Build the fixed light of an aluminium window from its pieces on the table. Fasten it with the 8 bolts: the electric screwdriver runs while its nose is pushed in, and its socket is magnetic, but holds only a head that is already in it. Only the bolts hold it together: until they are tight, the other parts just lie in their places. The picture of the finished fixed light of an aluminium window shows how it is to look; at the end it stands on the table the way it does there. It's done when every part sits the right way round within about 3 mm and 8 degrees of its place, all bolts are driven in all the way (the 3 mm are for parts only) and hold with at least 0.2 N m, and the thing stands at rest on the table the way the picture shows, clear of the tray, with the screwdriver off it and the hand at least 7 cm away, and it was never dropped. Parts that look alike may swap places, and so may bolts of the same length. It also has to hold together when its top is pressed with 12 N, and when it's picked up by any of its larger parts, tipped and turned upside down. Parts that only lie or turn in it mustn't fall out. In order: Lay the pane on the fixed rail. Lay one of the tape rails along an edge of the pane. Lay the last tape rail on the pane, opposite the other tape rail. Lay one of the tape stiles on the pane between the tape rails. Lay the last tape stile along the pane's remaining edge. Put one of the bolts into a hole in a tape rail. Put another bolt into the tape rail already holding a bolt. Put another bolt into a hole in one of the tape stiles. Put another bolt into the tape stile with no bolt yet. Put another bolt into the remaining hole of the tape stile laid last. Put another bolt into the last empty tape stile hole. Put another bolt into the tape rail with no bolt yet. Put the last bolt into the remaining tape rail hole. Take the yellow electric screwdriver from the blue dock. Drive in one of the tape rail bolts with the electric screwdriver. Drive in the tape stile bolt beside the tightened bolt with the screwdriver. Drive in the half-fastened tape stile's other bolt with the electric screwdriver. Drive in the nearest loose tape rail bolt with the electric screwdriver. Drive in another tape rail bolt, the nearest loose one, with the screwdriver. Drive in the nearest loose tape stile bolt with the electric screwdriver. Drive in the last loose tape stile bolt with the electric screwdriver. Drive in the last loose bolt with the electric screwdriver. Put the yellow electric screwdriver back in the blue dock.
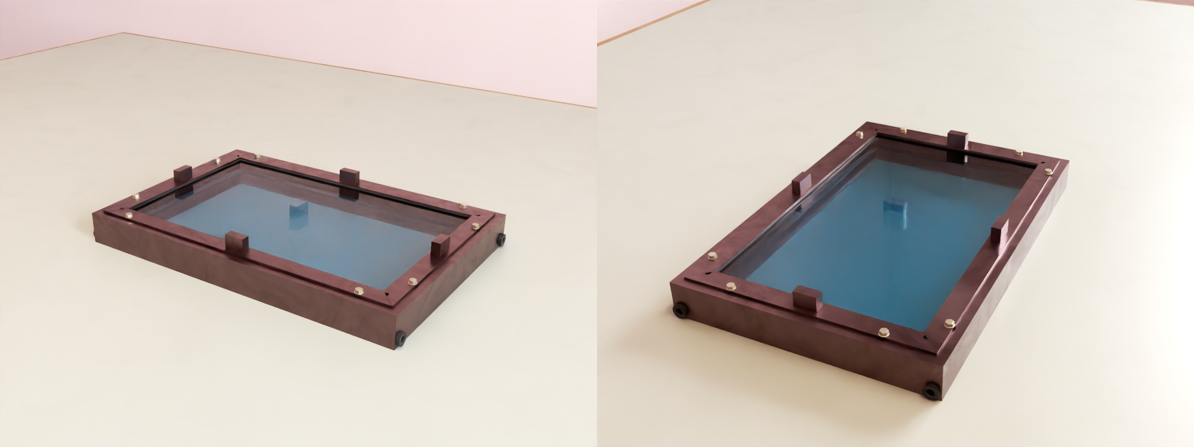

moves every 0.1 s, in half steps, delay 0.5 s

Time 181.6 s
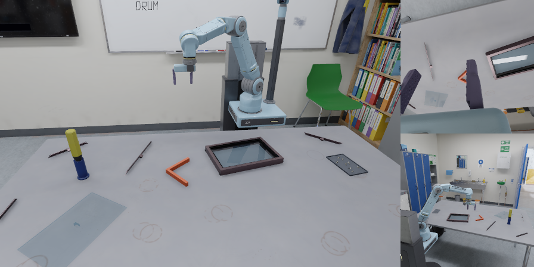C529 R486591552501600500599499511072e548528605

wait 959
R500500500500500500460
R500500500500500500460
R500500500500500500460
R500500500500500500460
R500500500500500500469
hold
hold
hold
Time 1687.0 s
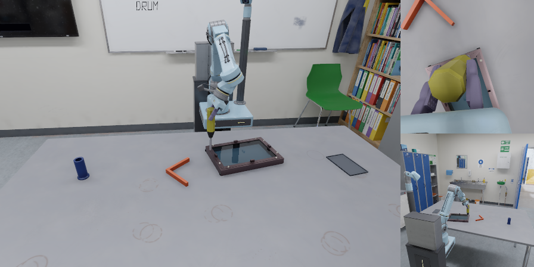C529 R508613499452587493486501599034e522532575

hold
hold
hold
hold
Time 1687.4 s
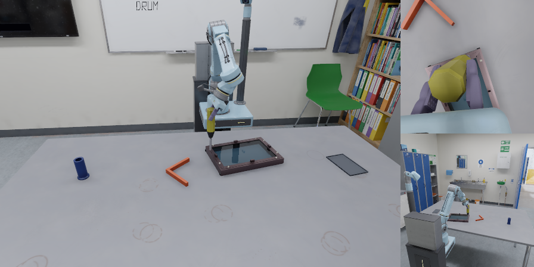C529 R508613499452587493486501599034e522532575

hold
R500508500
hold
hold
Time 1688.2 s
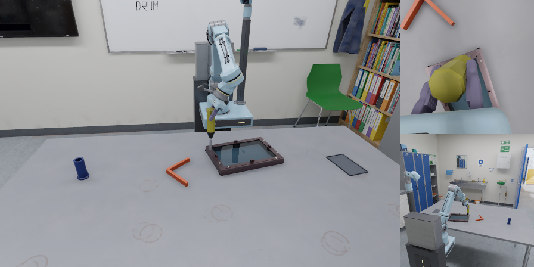C529 R509614499452587493486501599034e522532574

hold
hold
hold
Re553496498
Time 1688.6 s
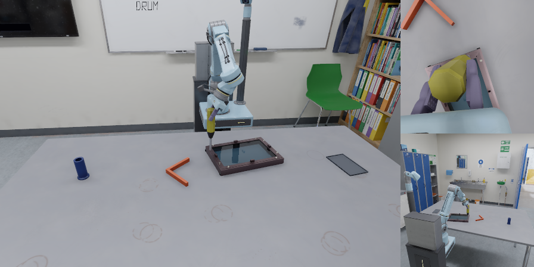C529 R509614499452587493486501599034e522532574

hold
hold
hold
hold
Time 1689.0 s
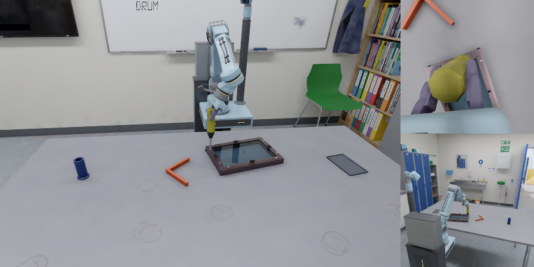C529 R509614499452587493486501599034e522532574

hold
hold
hold
hold
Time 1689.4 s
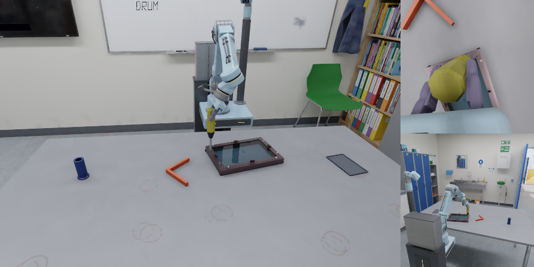C529 R509614499452587493486500599034e529531575

hold
hold
hold
hold
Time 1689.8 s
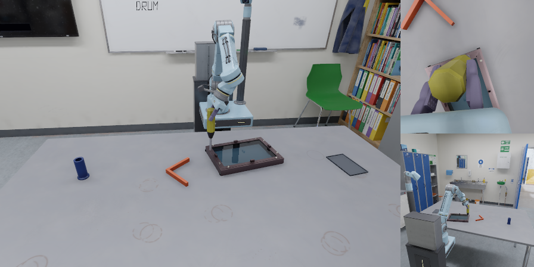C529 R509614499452587493486500599034e529531575

hold
hold
hold
hold
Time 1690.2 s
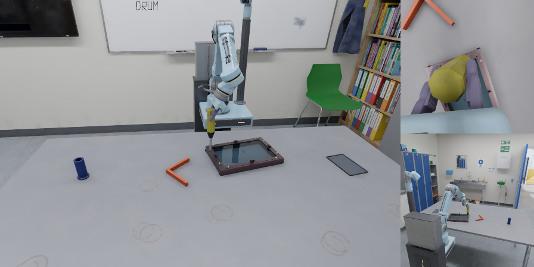C529 R509614499452587493486500599034e529531575

hold
hold
hold
hold
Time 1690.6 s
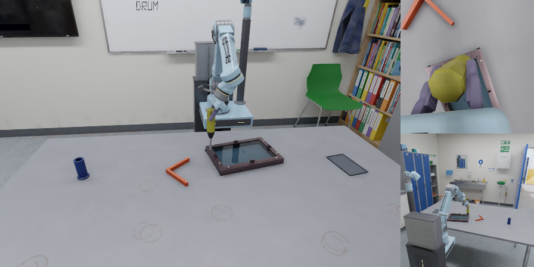C529 R509614499452587493486500599034e529531575

hold
hold
hold
hold
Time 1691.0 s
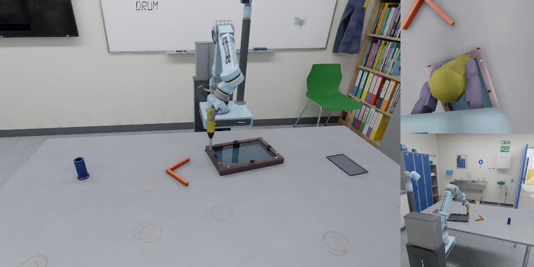C529 R509614499452587493486500599034e529531575

hold
hold
hold
hold
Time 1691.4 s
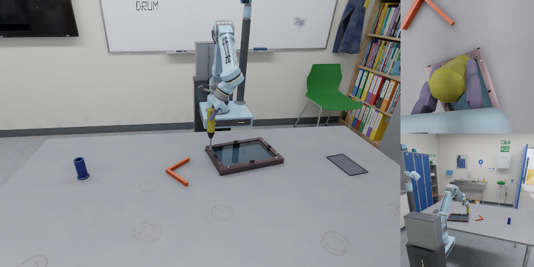C529 R509614499452587493486500599034e529531575

hold
hold
hold
hold
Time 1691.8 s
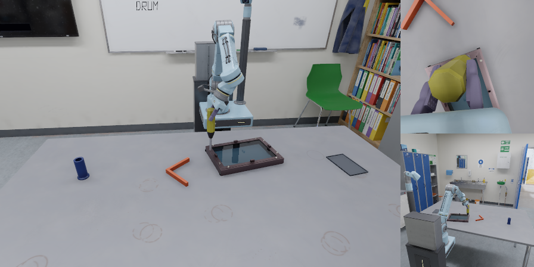C529 R509614499452587493486500599034e529531575

hold
hold
hold
hold
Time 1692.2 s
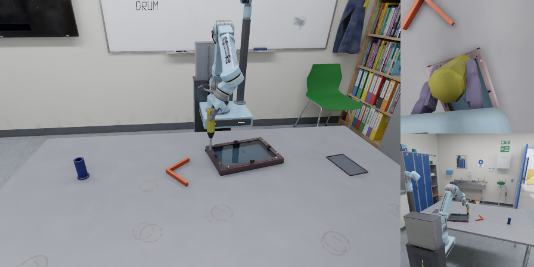C529 R509614499452587493486500599034e529531575

hold
hold
hold
hold
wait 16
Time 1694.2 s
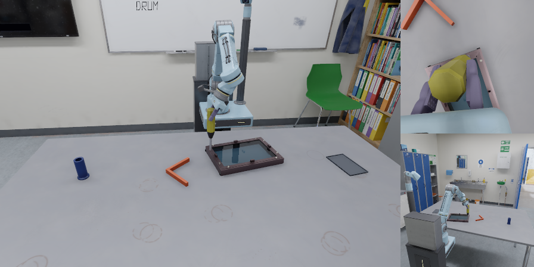C529 R509614499452587493486500599034e529531575

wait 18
R500502500
R500492500
R502482506
R507472512
R518468529
R525478542500498500500
R525490542
R522494534
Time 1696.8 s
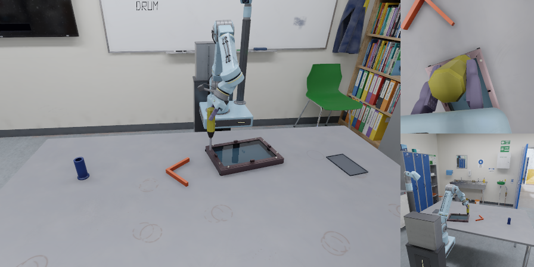C529 R509612499452587493486501599034e529531576

R514498520
R506498509
hold
hold
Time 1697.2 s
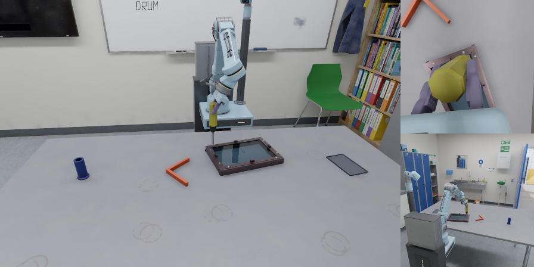C529 R513608507452588493485500599034e530527583

hold
hold
hold
hold
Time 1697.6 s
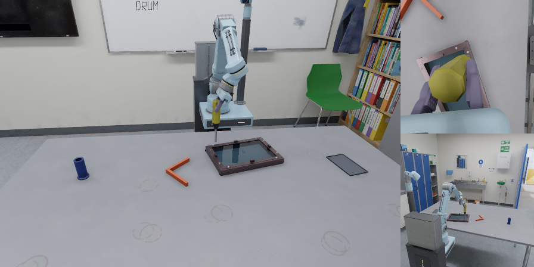C529 R515608509452588493485500599034e531526585

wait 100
R497498497
R490500491504500499500
R485502489506500498500
R482504488506500498500
R488504492504500499500
R496504495
R499504498
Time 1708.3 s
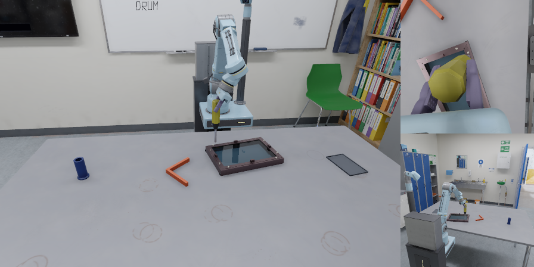C529 R513608508453588494485498599034e530526584

R500504500500500500500
hold
hold
hold
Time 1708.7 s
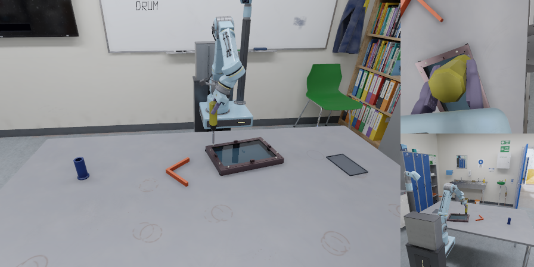C529 R511609506454589497485496599034e529528581

R500498500
hold
hold
hold
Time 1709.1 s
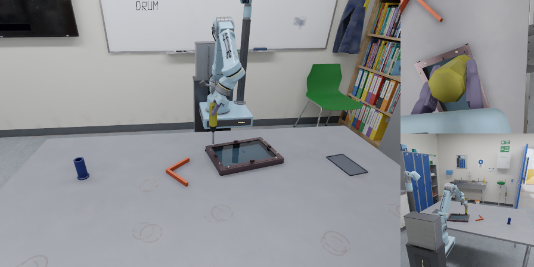C529 R511610506454589497485495599034e529528581

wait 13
R500502500
R500504500
R501504502
R503504501
R501504502
R500506500
hold
R501504502
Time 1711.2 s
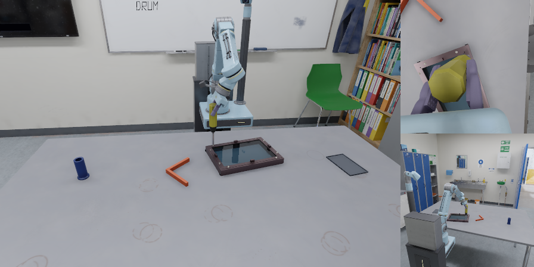C529 R511611506454589497485495599034e529528580

hold
R502502506498500501500
R503502507496500501500
R503502507
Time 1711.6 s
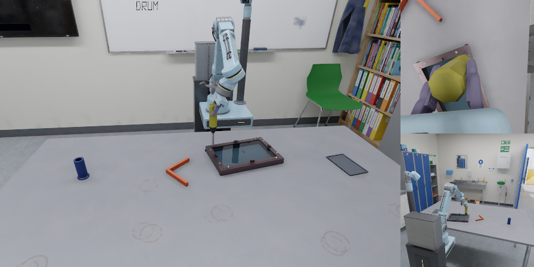C529 R511611507454589497485496599034e529528580

R503504507498500501500
R503502507498500501500
R502500506497500499500
R501500504
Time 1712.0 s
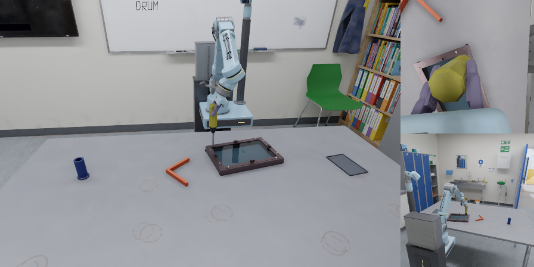C529 R512611507453588495485498599034e529527582

R503500501500500500500
hold
hold
hold
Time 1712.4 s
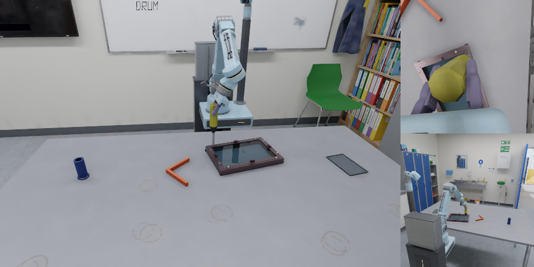C529 R512612509453588493485500599034e530527583

hold
hold
hold
hold
